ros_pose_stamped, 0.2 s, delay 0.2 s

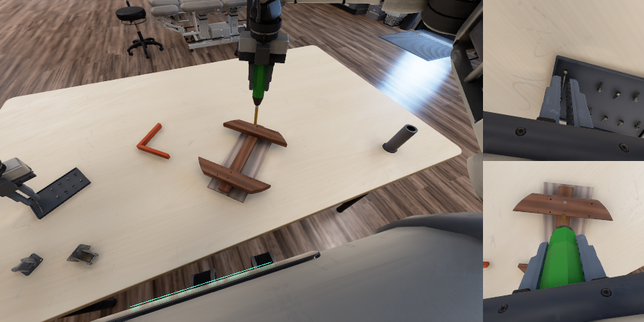R 540 -185 224, 0 1 -100, -36 -93 -1, 33. L 462 529 25, -9 11 -99, 62 -78 -14, 9. Base. Head -15 55. Camera 110 -19 502, 55 -15 -82, -26 -97 0
right_pose: {position: {x: 0.5398, y: -0.1852, z: 0.2244}, orientation: {x: -0.983, y: 0.181, z: -0.001, w: 0.005}}
right_gripper: {position: 0.0334}
left_pose: {position: {x: 0.4619, y: 0.5289, z: 0.0247}, orientation: {x: -0.942, y: -0.329, z: 0.023, w: 0.064}}
left_gripper: {position: 0.0089}
base: {forward: 0.0000, left: 0.0000, turn_left: 0.000}
head: {pan: -0.261, tilt: 0.960}

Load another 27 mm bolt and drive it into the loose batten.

right_pose: {position: {x: 0.5389, y: -0.1850, z: 0.2219}, orientation: {x: -0.983, y: 0.181, z: 0.000, w: 0.004}}
right_gripper: {position: 0.0004}
left_pose: {position: {x: 0.4617, y: 0.5290, z: 0.0173}, orientation: {x: -0.942, y: -0.329, z: 0.023, w: 0.065}}
left_gripper: {position: 0.0071}
base: {forward: -0.0002, left: 0.0000, turn_left: 0.000}
head: {pan: -0.259, tilt: 0.960}
